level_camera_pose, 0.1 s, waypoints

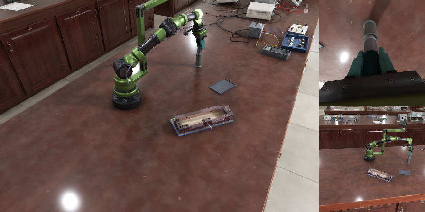R 263 663 1436, 23 97 11, -44 0 90, 34. Camera 1572, -1 63 77, 100 2 0
R566666609523597511456500590034

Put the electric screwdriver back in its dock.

R566666609523597511456500590054
